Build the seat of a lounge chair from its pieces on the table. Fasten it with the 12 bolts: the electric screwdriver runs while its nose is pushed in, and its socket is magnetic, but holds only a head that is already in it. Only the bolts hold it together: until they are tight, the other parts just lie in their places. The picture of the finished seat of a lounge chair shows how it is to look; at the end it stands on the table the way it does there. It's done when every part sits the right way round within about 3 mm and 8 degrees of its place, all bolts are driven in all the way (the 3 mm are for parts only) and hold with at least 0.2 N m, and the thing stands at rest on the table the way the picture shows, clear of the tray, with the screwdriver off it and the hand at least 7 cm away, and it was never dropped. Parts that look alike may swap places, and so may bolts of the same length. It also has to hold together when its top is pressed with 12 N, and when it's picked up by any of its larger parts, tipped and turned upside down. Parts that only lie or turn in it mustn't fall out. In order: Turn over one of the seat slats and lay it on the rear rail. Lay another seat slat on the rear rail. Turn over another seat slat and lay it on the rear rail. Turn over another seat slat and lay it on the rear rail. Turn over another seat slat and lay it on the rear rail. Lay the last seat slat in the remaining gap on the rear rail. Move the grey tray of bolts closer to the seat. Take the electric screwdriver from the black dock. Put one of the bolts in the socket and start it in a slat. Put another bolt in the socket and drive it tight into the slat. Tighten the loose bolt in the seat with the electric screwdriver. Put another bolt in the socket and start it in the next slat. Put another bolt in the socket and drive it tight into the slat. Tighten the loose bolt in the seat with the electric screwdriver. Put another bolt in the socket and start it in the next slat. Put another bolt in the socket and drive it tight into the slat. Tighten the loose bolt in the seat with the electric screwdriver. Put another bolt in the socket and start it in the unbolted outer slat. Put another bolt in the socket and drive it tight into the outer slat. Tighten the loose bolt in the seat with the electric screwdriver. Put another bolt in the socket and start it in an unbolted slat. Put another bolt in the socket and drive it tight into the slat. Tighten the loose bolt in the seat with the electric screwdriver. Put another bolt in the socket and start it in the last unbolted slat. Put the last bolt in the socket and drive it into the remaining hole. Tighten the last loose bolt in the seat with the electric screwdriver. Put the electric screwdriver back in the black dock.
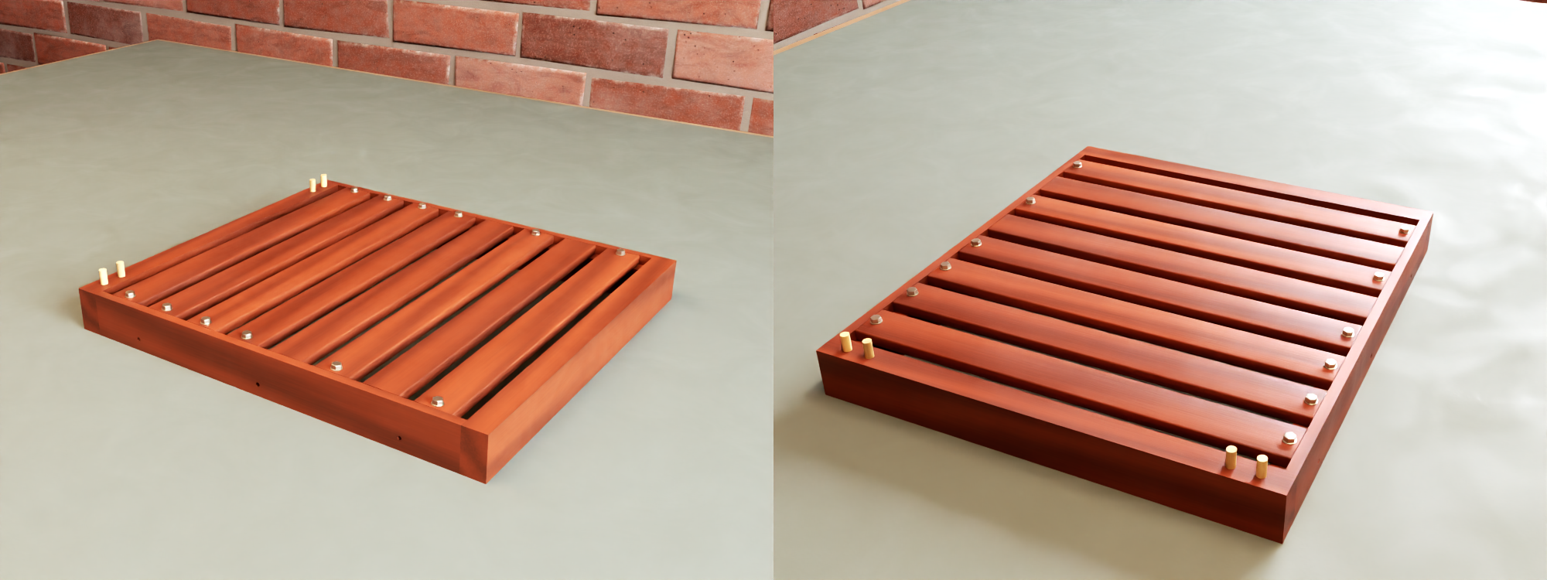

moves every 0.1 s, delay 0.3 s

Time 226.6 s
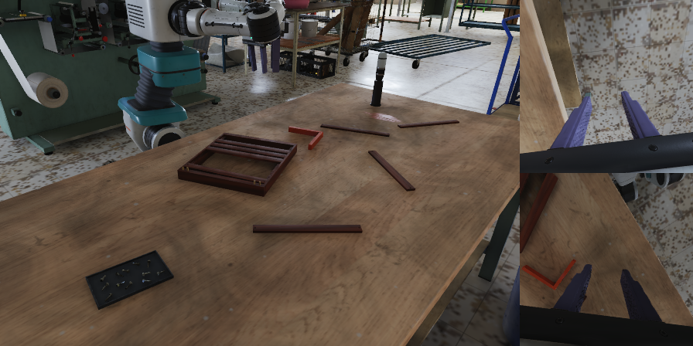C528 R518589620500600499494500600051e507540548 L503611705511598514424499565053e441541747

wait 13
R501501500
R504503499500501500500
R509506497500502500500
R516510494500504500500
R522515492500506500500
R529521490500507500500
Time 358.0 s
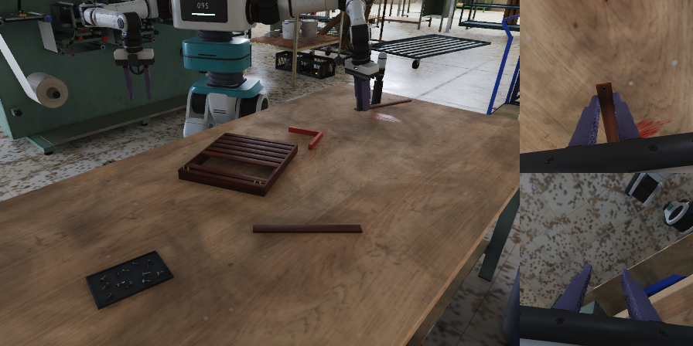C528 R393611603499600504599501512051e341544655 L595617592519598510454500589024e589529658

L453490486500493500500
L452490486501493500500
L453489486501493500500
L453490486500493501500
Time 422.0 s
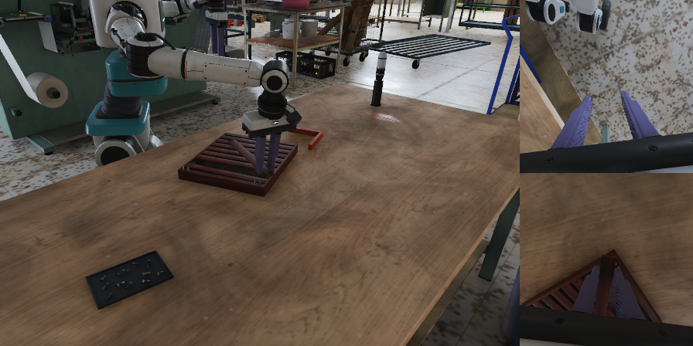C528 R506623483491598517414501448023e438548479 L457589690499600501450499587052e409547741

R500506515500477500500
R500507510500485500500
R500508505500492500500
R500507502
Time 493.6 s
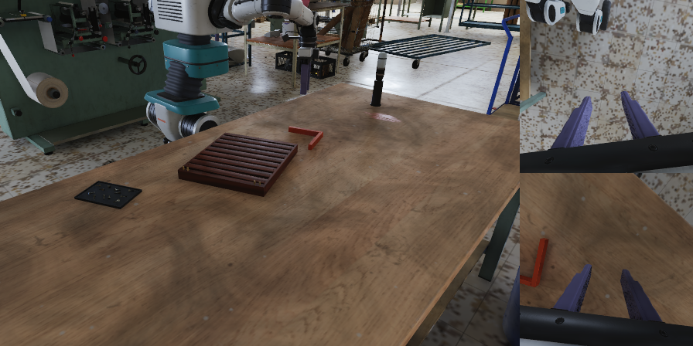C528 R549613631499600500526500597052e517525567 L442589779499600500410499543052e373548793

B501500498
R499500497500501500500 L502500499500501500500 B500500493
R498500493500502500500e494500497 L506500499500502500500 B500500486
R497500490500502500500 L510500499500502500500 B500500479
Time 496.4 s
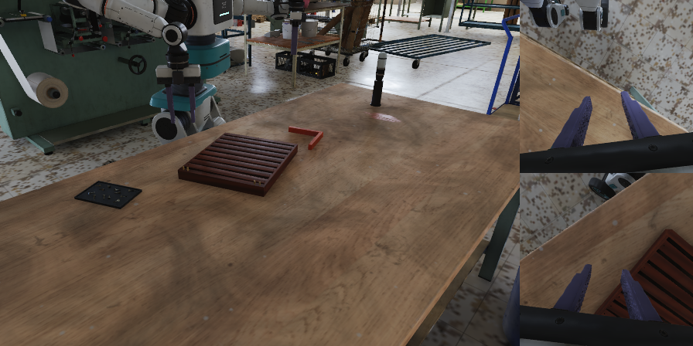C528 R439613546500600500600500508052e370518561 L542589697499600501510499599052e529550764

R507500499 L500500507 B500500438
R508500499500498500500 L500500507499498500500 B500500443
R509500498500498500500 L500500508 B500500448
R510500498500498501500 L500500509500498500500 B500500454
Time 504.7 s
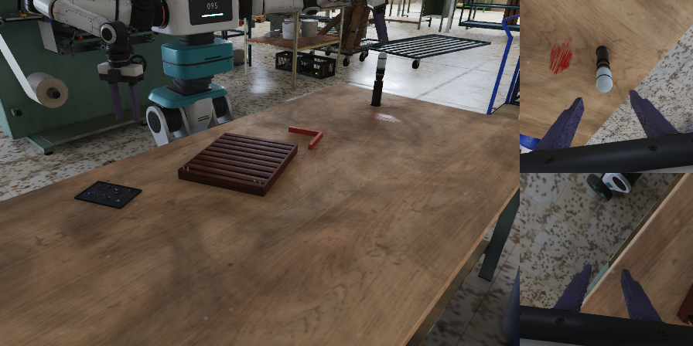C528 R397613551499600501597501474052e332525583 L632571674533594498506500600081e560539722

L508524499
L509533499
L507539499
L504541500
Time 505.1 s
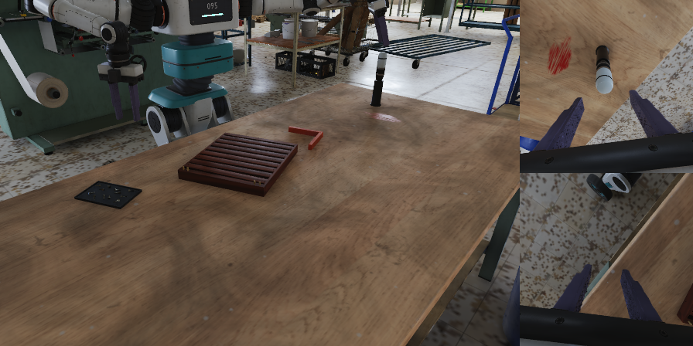C528 R397613551499600501597501474052e332525583 L634575674533594498506500600081e560540722

L501540500
L500536500
L500529500
L500520500
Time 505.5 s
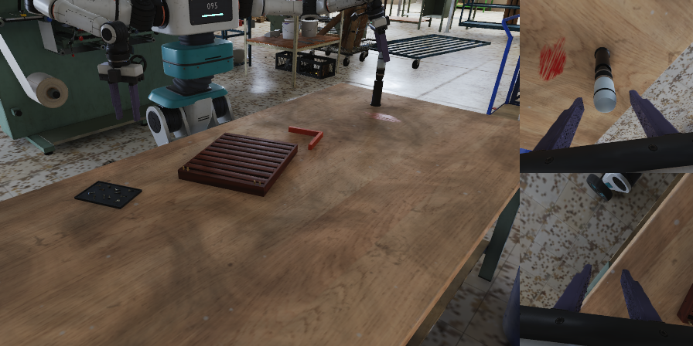C528 R397613551499600501597501474052e332525583 L637592674533594498506500600081e560545723

L500512500
L499506500
hold
hold
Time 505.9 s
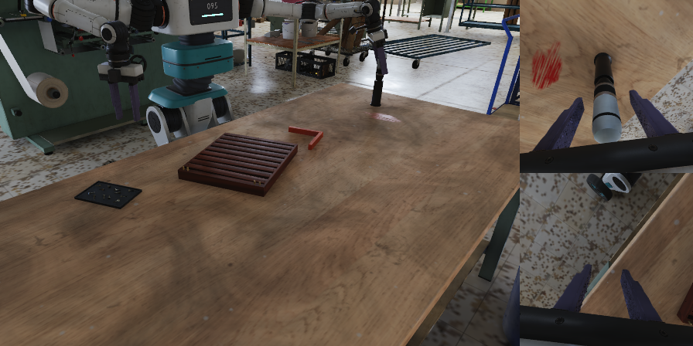C528 R397613551499600501597501474052e332525583 L636604673533594498506500600081e559549724

L500500500
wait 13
L500500500500500500460
L500500500500500500460
L500500500500500500460
hold
L500500500500500500460
L500500500500500500460
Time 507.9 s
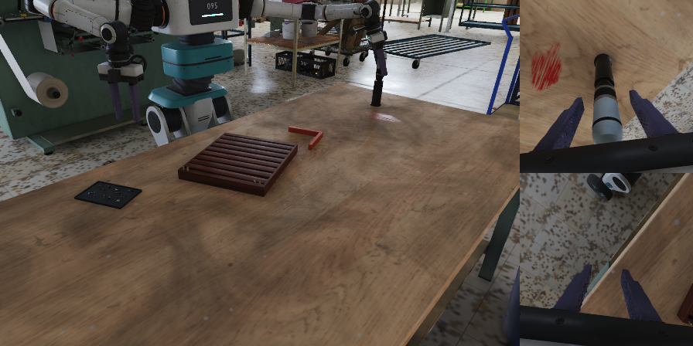C528 R397613551499600501597501474052e332525583 L636605673533594498506500600081e559550725

L500500500500500500460
hold
hold
hold
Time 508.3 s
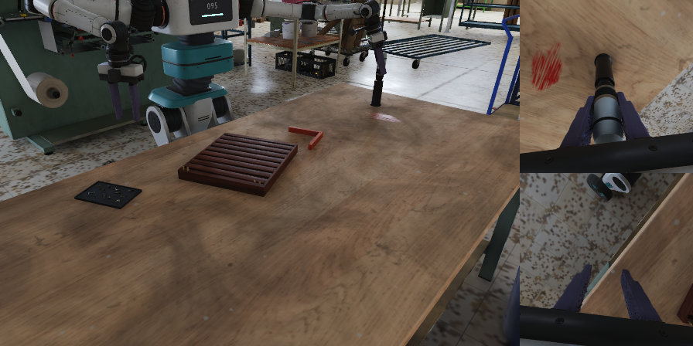C528 R397613551499600501597501474052e332525583 L636605673533594498506500600037e559550725

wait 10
L500496501
L500491501
L500482501
L500473500
L500468499
L500465499
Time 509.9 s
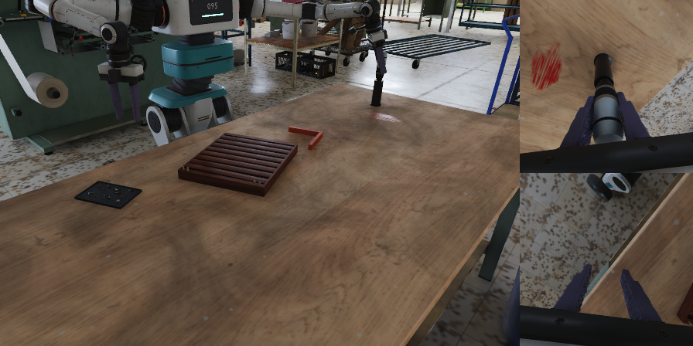C528 R397613551499600501597501474052e332525583 L636603674533594498506500600037e559549725

L499463499
L499463499
L499464499
L499465500
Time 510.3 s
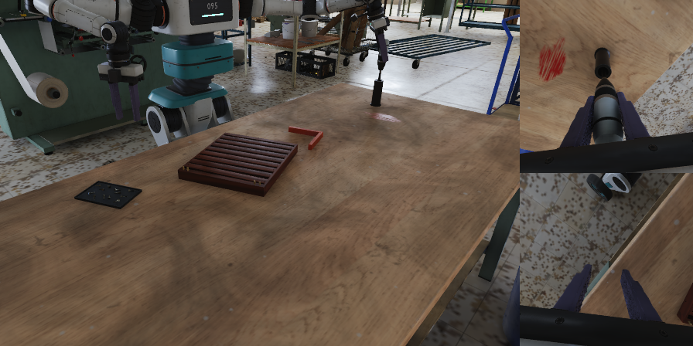C528 R397613551499600501597501474052e332525583 L636589674533594498506500600037e559545723

L500469501
L501474500
L500482499
L500489500
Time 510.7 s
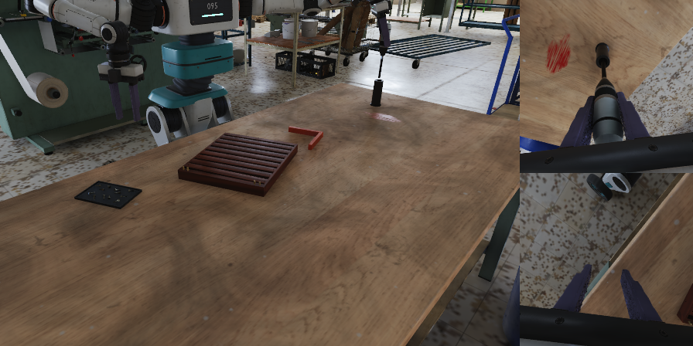C528 R397613551499600501597501474052e332525583 L636574674533594498506500600037e560540720

L499494501
hold
hold
L500499499
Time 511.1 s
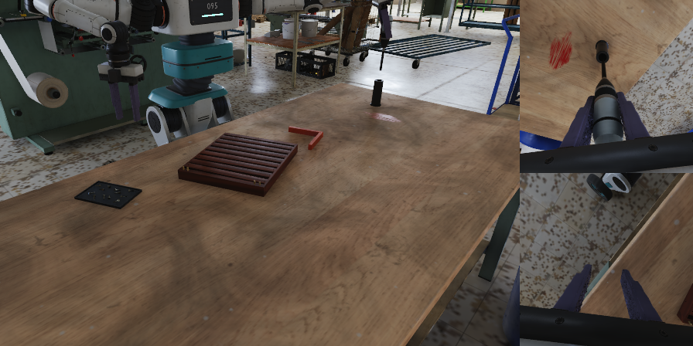C528 R397613551499600501597501474052e332525583 L636567674533594498506500600037e561536717

hold
hold
hold
hold
hold
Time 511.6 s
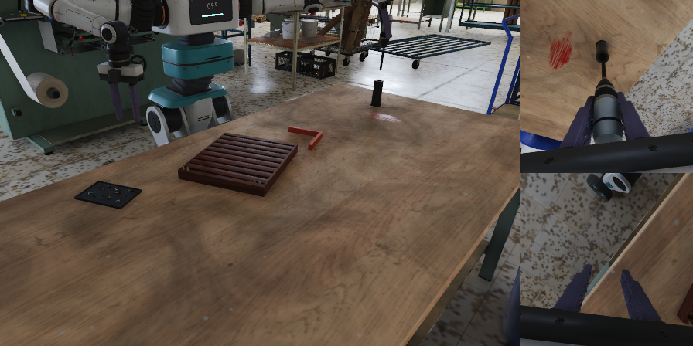C528 R397613551499600501597501474052e332525583 L636567673533594498506500600037e561536717

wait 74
L500497500
L499494500
L499490500
L500485500
L500482500
L499481500
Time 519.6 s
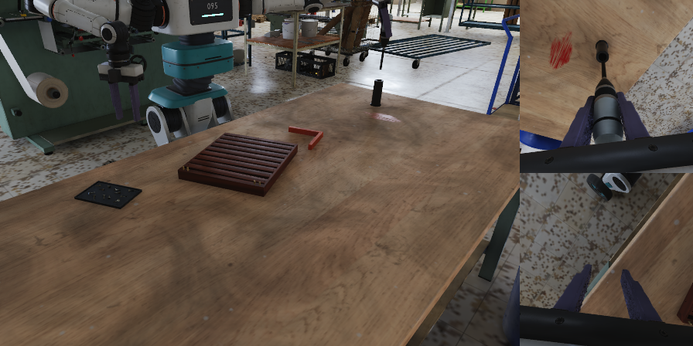C528 R397613551499600501597501474052e332525583 L636566674533594498506500600037e561536717

L498483500
L499486500
L500491500
L500495500
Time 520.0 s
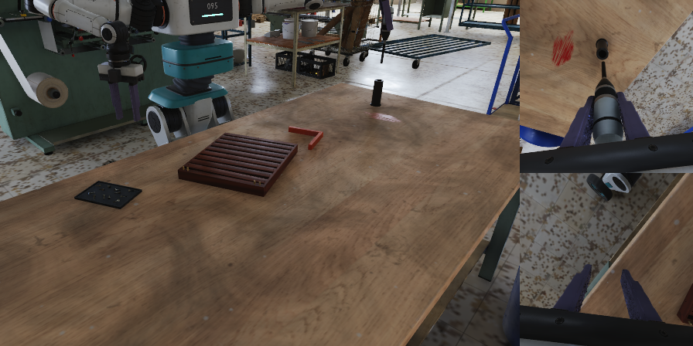C528 R397613551499600501597501474052e332525583 L636559673533594498506500600037e561532714

hold
hold
hold
hold
hold
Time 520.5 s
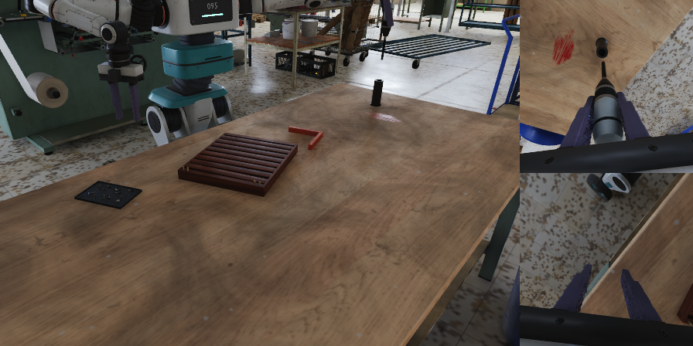C528 R397613551499600501597501474052e332525583 L636556674533594498506500600037e561530713

hold
L499499499 B500500498
R497500501500501500500 L499499495500501500500 B500500493
R493500502 L499498489500502500500 B500500485
R489500503500502500500 L499498482501502500500 B500500478
R488501504500503500500 L499498479501503500500 B500500472
R488501505500503500500 L498498479500503499500 B500500466
R488500505500503500500e496497515 L497498480499503499500 B500500459
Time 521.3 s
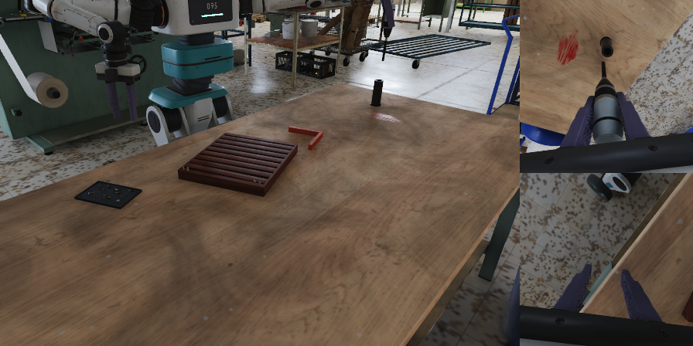C528 R393612552499600501596501471052e329524586 L636556667533594497510500600037e562530709

R488499506500503500500 L496498480500503500500 B500500453
R489500506500503500500 L495497479500503500500 B500500447
R490500506500503500500 L495498481500503499500 B500500442
R490500506500503500500 L495499484500502499500 B500500438
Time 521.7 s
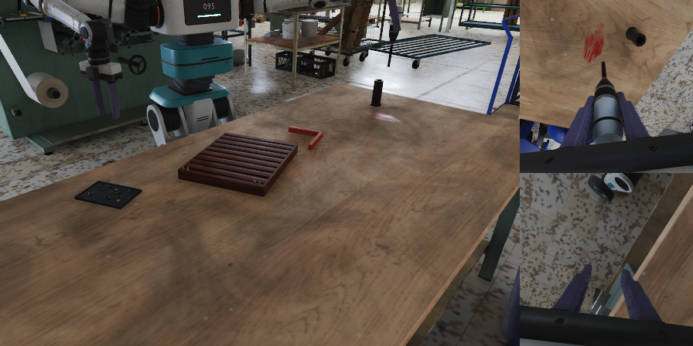C528 R378613558499600501591501460052e320522604 L634556642533594493522500598037e564529689

R492500506 L494499486500502500500 B500500433
R493500506500502500500 L493498486500502500500 B500500429
R493500506 L493498487500502499500 B500500426
R494500506500502500500 L493497489499502499500 B500500423
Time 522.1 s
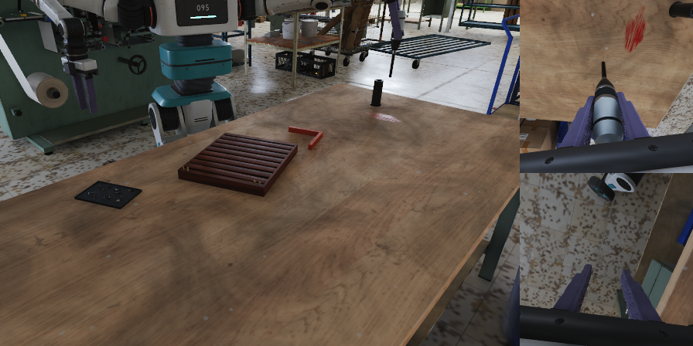C528 R353613574499600501579501439052e310520630 L621556595530594486544499590037e563527659

R496500505 L494498492 B500500420
R496500505500501500500 L494498493500501500500 B500500418
R497500504500501500500 L495498495500501500500 B500500417
R498500503e500503503 L496498497500501500500 B500500417
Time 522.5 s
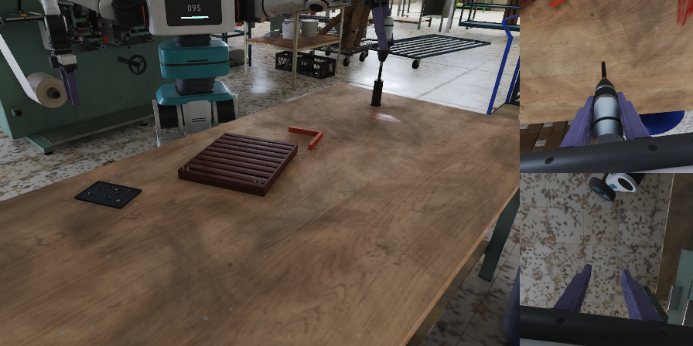C528 R331613597500600501561501421052e306518663 L596556550526594478566499575037e554526627

L498499499 B500500417
L498499500 B500500417
R500501501 L499499500 B500500418
R500500500 L501498501 B500500419
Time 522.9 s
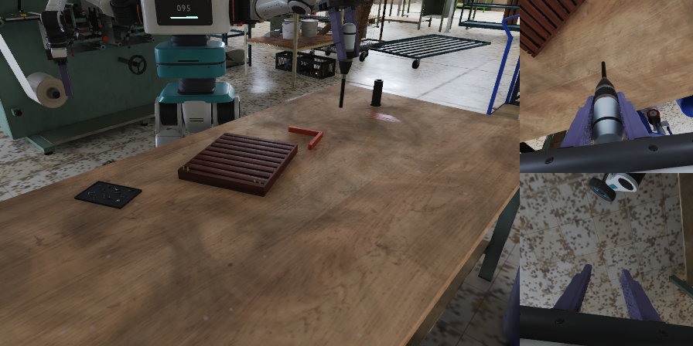C528 R315612627500600501538501408052e309518697 L557556510519594473583499555037e536525596

R501500498 L504498502 B500500422
R501500497 L506498503 B500500425
R500500496500499500500 L508499503500499500500 B500500428
R500500495 L508498503500498500500 B500500431
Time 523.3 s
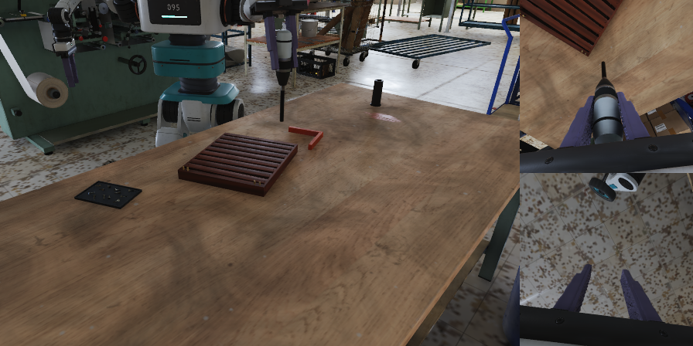C528 R308613654500600501517501401052e319518727 L519556487512594469593499536037e514525572

R499500494500498499500 L509498503 B500500435
R499500493 L512498503499498500500 B500500440
R499500491501498500500 L515499503 B500500446
R498500490501498501500 L516499503500498501500 B500500451
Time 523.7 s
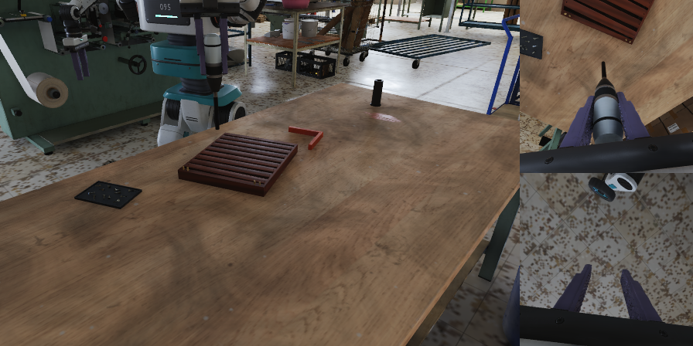C528 R308613684500600500492500400052e333519750 L473556472505594467599499512037e493525557

R497500490500497500500 L517499502500498501500 B500500457
R498500490 L518498502500498500500 B500500463
R498500489500497500500 L519498501500497500500 B500500469
R497500489500497500500 L520499501500497500500 B500500476
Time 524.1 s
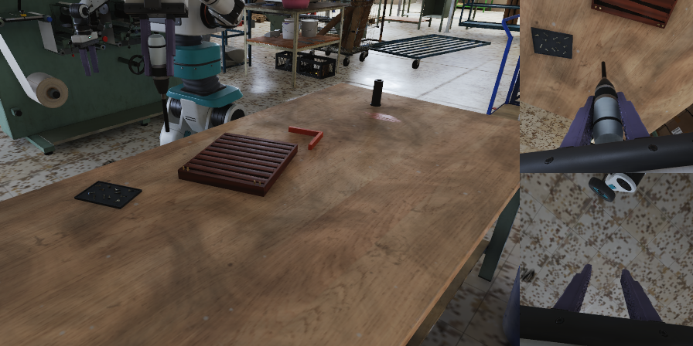C528 R311613701501600501479501402052e343520764 L445556468500594466600500498037e478527548

R496500488500497500500 L521499501500497500500 B500500483
R496500487500497500500 L522499500500497500500 B500500490
R496500487500497500500 L522499500501497500500
R497500489500497500500 L520499501501497500500
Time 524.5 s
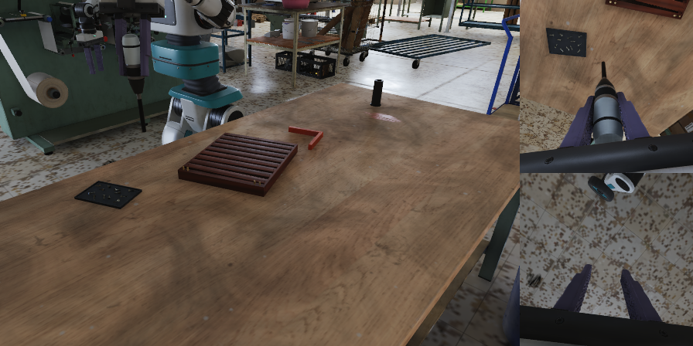C528 R313613709501600501473501404052e347522771 L433556468498594466600499492037e472528544

R497500492 L515498501500498500500
R498500495 L508498501
L503499501
R500500500500499500500
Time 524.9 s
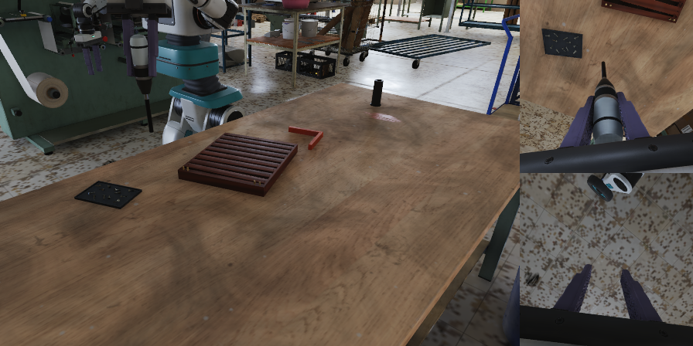C528 R312613705501600501476501403052e343525770 L439556468499594467600500495037e476529544

hold
L500498500
R500500500 L501498500
hold
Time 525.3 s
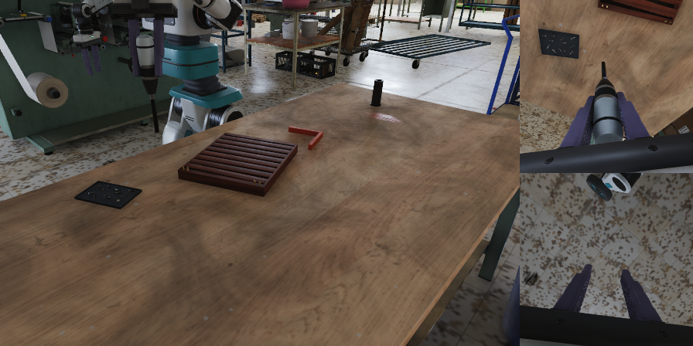C528 R311613704501600501477501403052e341526769 L441556468499594467600499496037e478530544

L500499501
hold
hold
L500498500
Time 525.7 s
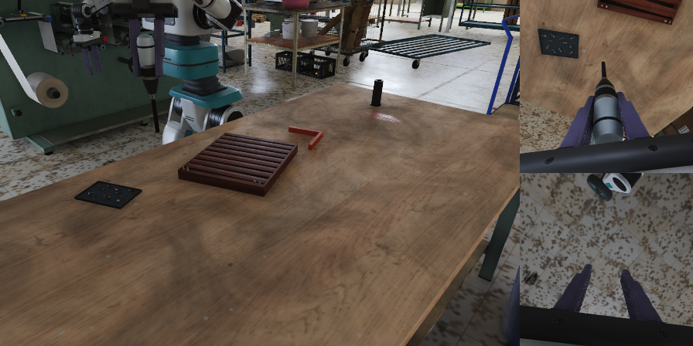C528 R311612704501600501477501403052e341526769 L441556468499594467600499496037e478530544

hold
hold
hold
hold
B502500500
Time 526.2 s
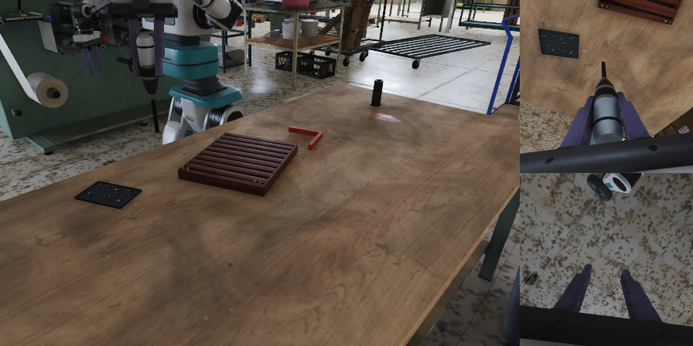C528 R311612704501600501477501403052e341526769 L441556468499594467600499496037e478530544

B510500500
B522500500
B535500500
B546500500
B554500500
B559500500
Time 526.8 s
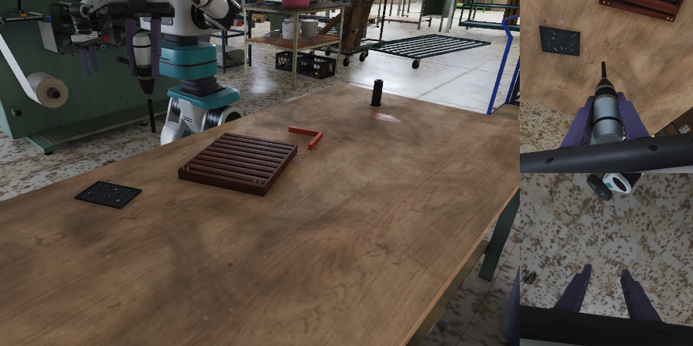C528 R309612701501600501477501403052e338526766 L439556465499594467600500496037e475530541

B562500500
B563500500
B562500500
B558500500
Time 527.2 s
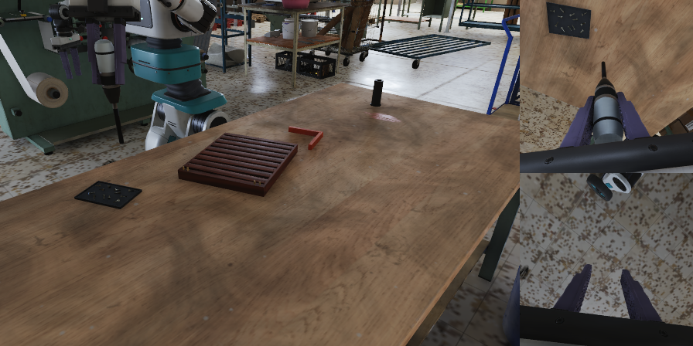C528 R293612684501600501477501403052e323526750 L423556448499594467600500496037e459530525

B552500501
B543500501
B532500500
B521500499
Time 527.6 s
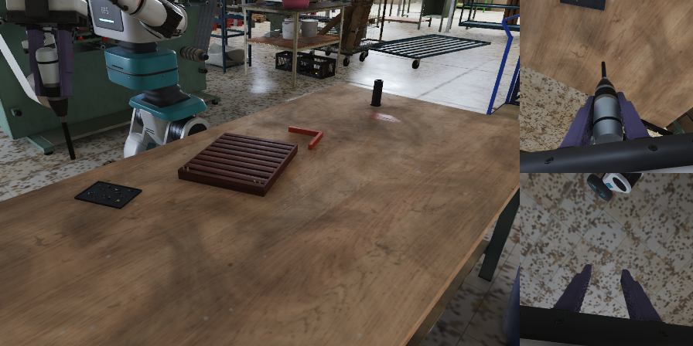C528 R274613664501600501477501403052e304526730 L404556428499594467600499496037e441530505

B509500500
L502497502 B501500504
R500500497500499500500 L508497502500499500500 B499500511
R498500492500498500500 L516498501500498500500 B499500519
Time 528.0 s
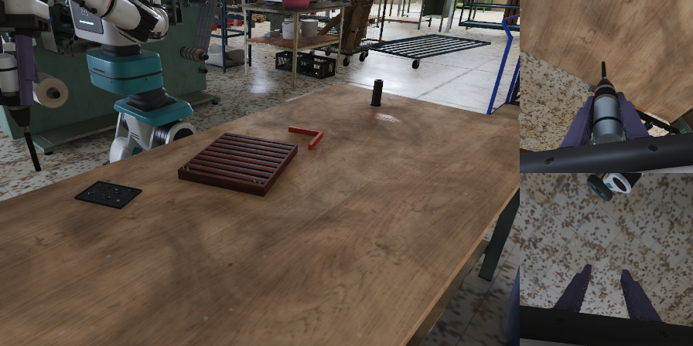C528 R264613654501600501477501403052e293526719 L394557418499594467600499496037e430530494

R496500487500497500500 L520500501500497500500 B500500526
R497499486500497500500 L523500503500497501500 B501500534
R498500486500496500500 L524498504500497501500 B501500542
R498500485500496500500 L524499505500497500500 B500500549
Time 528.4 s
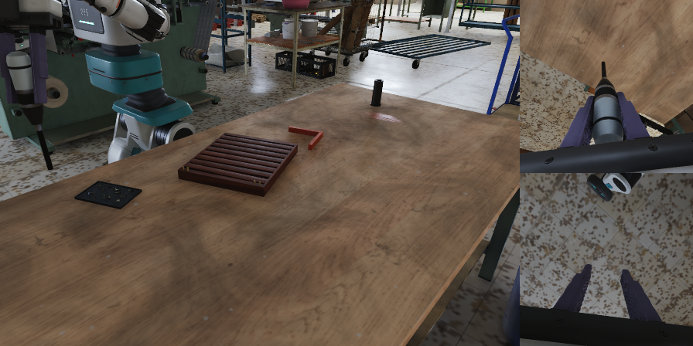C528 R262613648501600501482501402052e288527715 L403556418501594467600499501037e436530496

R499500485500497501500 L523499506500497500500 B500500554
R500500487500497501500 L521499506501496500500 B500500560
R500500488499497500500 L518499507501497500500 B500500566
R500500489499498500500 L517498507500497500500 B500500571
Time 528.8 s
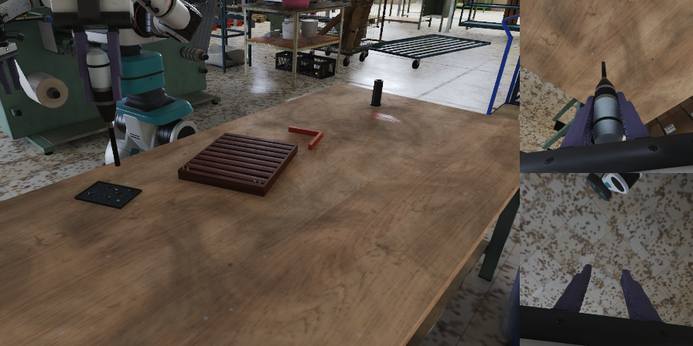C528 R259613629501600501497501400052e272530698 L432556423505594467599500515037e458531506

R501500490500498500500 L516498508 B500500574
R502500492500498500500 L512499508500498500500 B500500577
R502500494500498500500 L509499507 B500500580
R501500495 L507498506500499500500 B500500582
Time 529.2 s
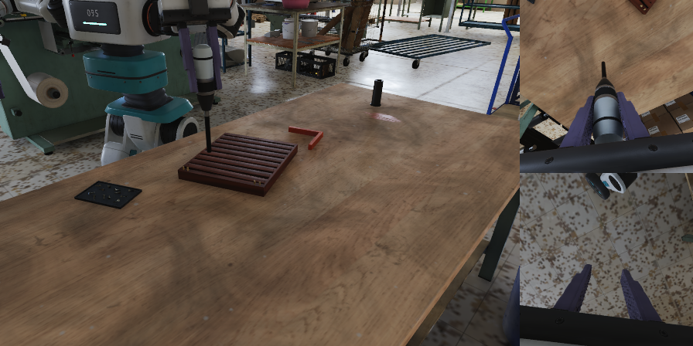C528 R262613595501600501523501403052e256533669 L483556443514594470591500541037e484532526

R502500496500499500500 L506498506500499500500 B500500582
R501500498 B500500582
R500500499 B500500582
R500500500499500500500 B500500580
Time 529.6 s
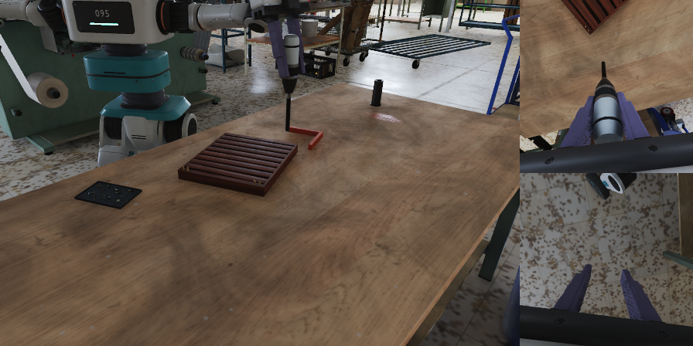C528 R273613564500600502548501412052e247536633 L527556475521594475577500564037e506533555

R499500502 L498499498 B500500577
R497500503 L496499495 B500500574
R496500504500501500500 L495498492500501499500 B500500571
R495500505500502500500 L495498491 B500500566
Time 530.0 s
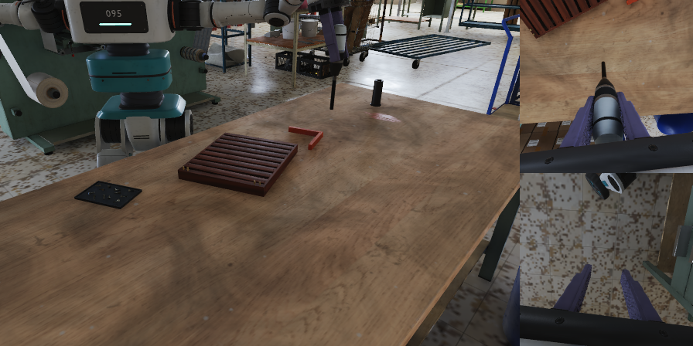C528 R291613537500600502569501428052e248536598 L559556516527594481559500581037e519533588

R493500505500502500500 L494499489500502500500 B500500560
R492500506500502500500 L494499485500503500500 B500500554
R491500506500503500500 L494498483500503500500 B500500548
R490501507500503500500 L494498482500502500500 B500500542
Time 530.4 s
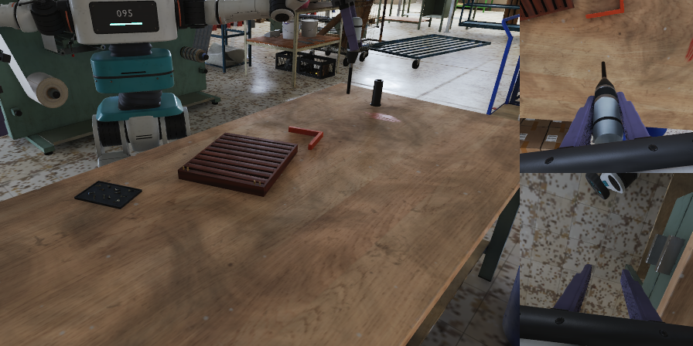C528 R310612520500600501582501443052e256535571 L577556553531594487540499591037e523532616

R489500507500503500500 L494498480500503500500 B500500534
R488500507500503500500 L494498478500503500500 B500500526
R487500507500503499500 L493498477500503500500 B500500519
R486500508500503499500 L493498476500503499500 B500500511
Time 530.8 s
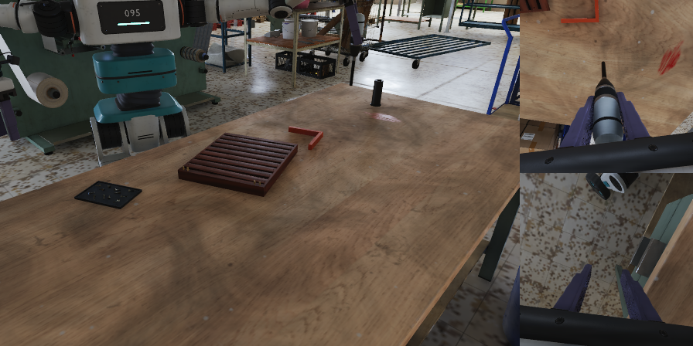C528 R322613512499600501588501452052e263532557 L583556575532594490530500595037e522532632

R486500508500503500500e496494517 L494498476500504499500
R487501507500503500500 L494499478500503500500
R491500505500503500500 L495498483500502500500
R495500503 L497498491
